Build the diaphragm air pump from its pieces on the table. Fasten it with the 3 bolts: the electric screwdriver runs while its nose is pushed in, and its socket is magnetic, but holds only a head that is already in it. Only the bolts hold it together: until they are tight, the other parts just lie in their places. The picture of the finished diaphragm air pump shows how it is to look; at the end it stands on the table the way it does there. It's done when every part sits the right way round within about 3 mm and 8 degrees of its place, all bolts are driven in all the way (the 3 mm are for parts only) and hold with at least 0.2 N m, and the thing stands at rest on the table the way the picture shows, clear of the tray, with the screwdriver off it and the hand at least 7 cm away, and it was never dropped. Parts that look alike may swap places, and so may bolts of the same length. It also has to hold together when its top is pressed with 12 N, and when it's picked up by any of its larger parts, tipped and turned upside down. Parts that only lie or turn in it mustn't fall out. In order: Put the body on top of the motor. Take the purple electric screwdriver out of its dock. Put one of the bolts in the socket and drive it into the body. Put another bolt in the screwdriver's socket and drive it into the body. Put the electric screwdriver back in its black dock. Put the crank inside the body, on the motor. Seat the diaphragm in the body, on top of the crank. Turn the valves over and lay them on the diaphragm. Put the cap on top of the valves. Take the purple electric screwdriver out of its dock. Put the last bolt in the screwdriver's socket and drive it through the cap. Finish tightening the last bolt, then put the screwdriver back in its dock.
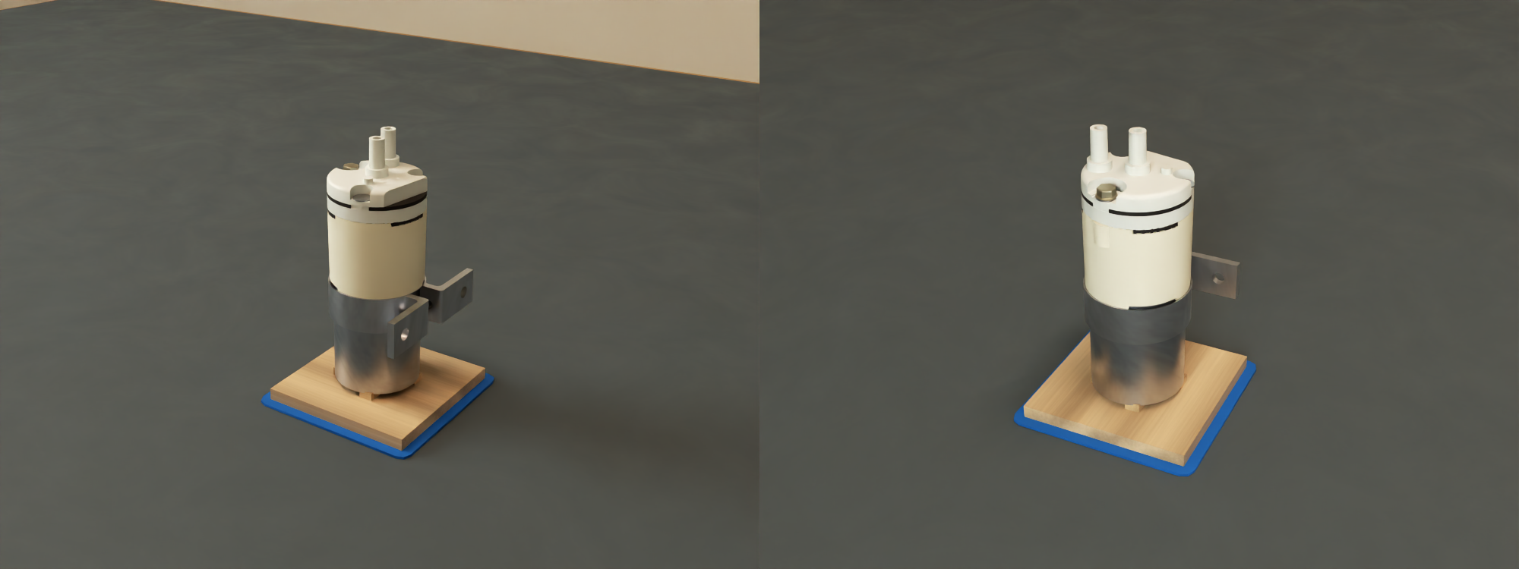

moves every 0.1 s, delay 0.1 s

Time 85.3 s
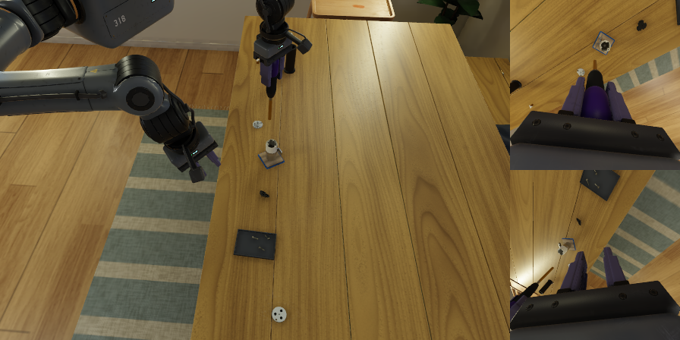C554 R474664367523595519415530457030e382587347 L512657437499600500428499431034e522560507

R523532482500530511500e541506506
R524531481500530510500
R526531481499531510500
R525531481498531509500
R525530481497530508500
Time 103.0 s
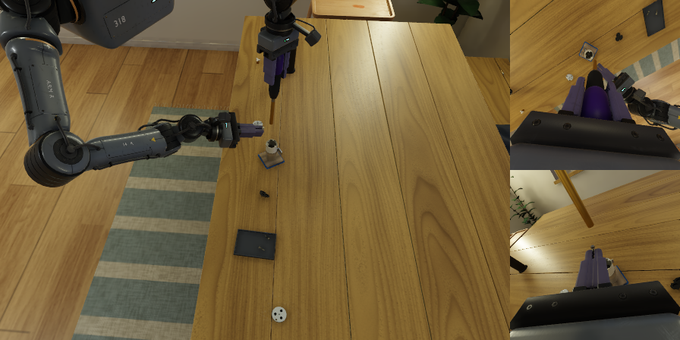C554 R505692425594527520517514402002e400638357 L513645425496600491428491431034e519558505

R500496511487497492500 L500498498
R500498505494498496500
L500499500
hold
hold
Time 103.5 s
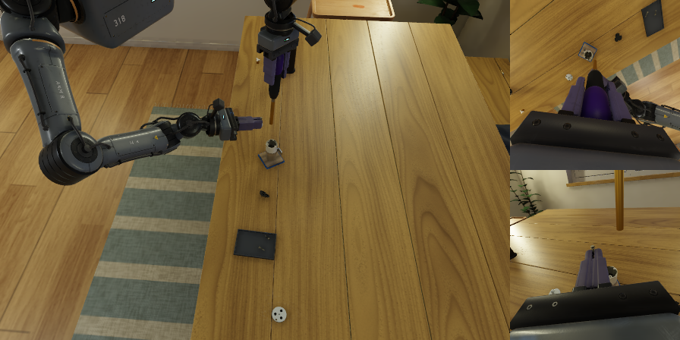C554 R505691431596519521523492403002e404641360 L513645425496600491428491431034e519558504

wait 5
R503499496
R508497490
R510496486
R510496486501500500500
R511496486
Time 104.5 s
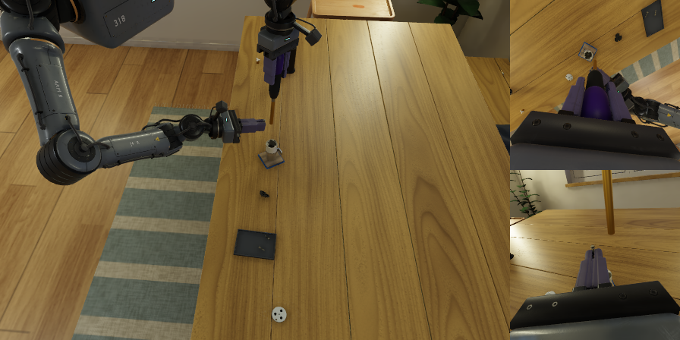C554 R508690427596519521523492403002e403639359 L513645425496600491428491431034e519558504

R511497486
R507497489
R503498495
hold
R500500501
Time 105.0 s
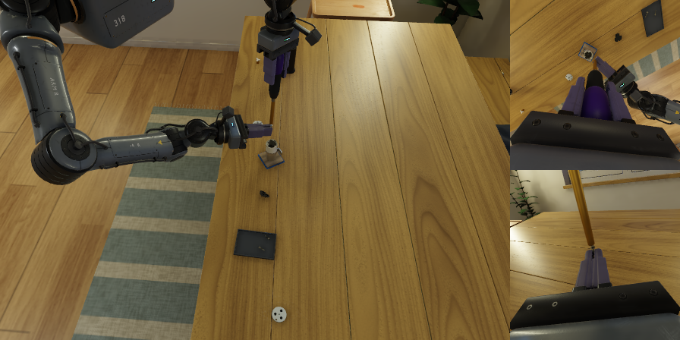C554 R512688421596519521523493403002e403636357 L513645425496600491428491431034e519558504

Re486514502
hold
hold
hold
hold
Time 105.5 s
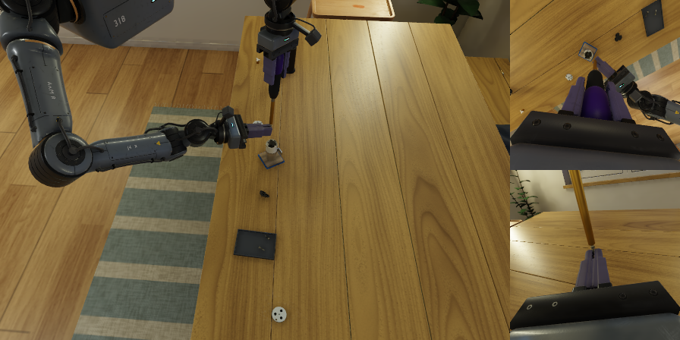C554 R512688421596519521523493403002e400639358 L513645425496600491428491431034e519558504

R500500501501499499500
hold
hold
hold
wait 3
R500500500500501500500
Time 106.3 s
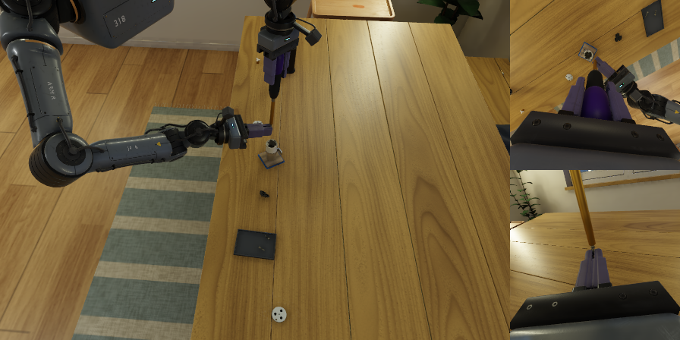C554 R512688421596518522523493403002e400639358 L513645425496600491428491431034e519558504

R500500500500502501500
hold
hold
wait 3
R500499499
R500498500
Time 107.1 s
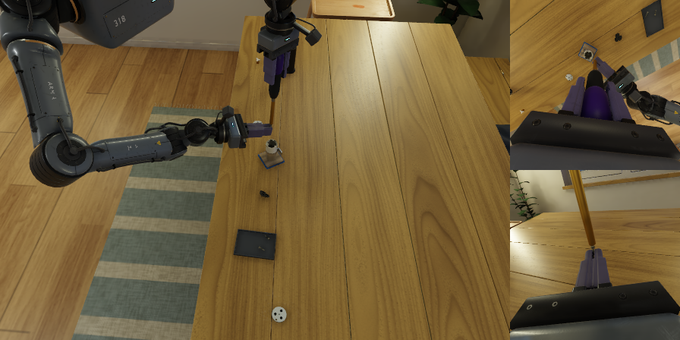C554 R512688421596519520522494403002e400640358 L513645425496600491428491431034e519558504

R501496500
R501495500
R500495500
R500495501
R501494501
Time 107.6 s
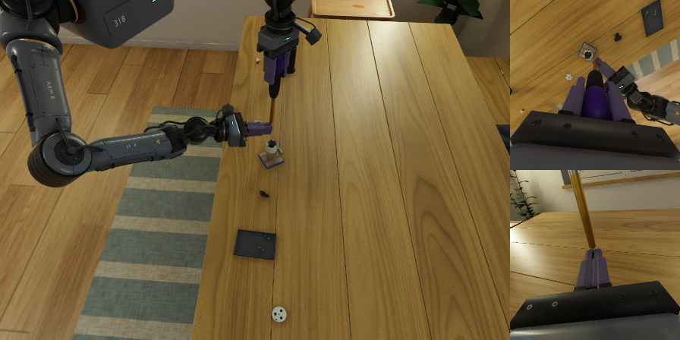C554 R512687421596519520522494403002e399639357 L513644425496599491428491431034e519557504

R501493501
R501493501 L500502500499500500500
hold
R501496501
hold
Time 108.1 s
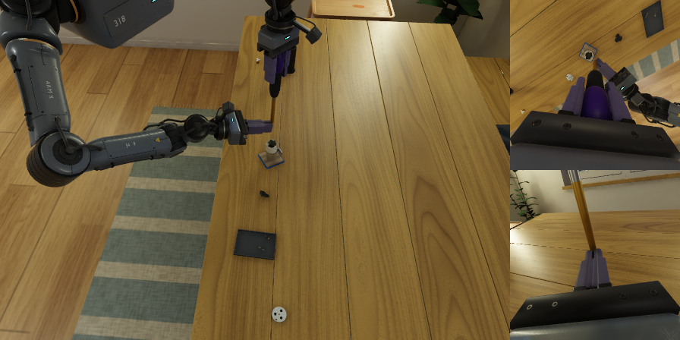C554 R512685421596519520522494403002e399638357 L513644425497600491428491431034e519557504

hold
hold
hold
hold
hold
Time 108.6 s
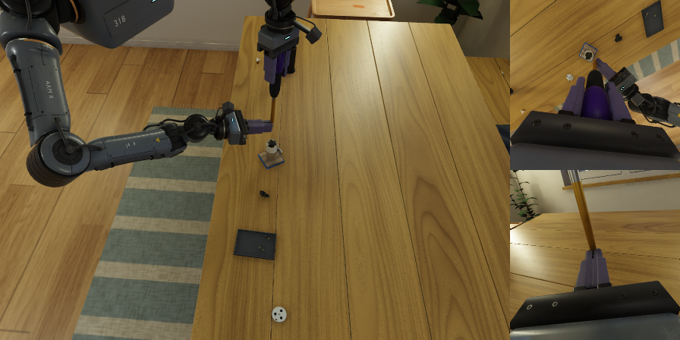C554 R512685421596519520522494403002e399638357 L513644425497600491428491431034e519557504

hold
hold
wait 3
R500498500
hold
hold
